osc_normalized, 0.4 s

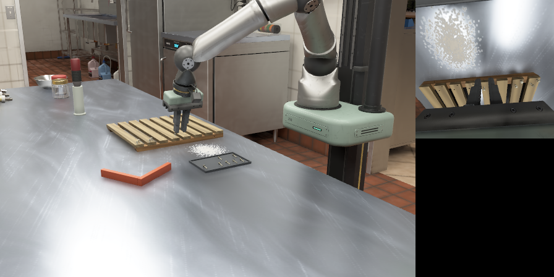R 576 -15 63, 0 -25 -97, 100 2 0, 14. Base. Camera 1164 1214 455, -46 -83 -30, -87 49 0

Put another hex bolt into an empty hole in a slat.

[0.037, 0.231, -0.033, 0.428, 0.001, 0.001, 0.75, 0.000, 0.000, 0.000]
